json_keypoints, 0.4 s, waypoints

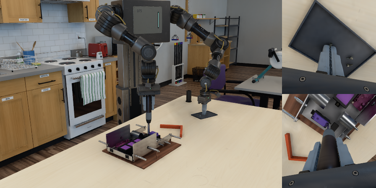R 532 -246 182, 0 0 -100, -34 -94 1, 30. L 383 278 15, 0 0 -100, 41 -91 0, 2. Base. Camera 1646 -928 602, -84 48 -26, 50 87 -2
{"right": {"points": [532.0, -245.7, 301.9, 540.4, -222.7, 181.7, 523.1, -269.7, 182.0]}, "left": {"points": [383.1, 278.1, 135.0, 387.4, 268.1, 15.0, 378.4, 287.8, 15.0]}, "base": [0.0, 0.0, 0.000]}

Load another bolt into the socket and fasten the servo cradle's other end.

{"right": {"points": [530.0, -245.4, 302.0, 533.3, -236.6, 182.0, 526.3, -255.5, 182.1]}, "left": {"points": [382.8, 278.7, 134.3, 386.7, 269.3, 14.3, 378.4, 287.5, 14.3]}}
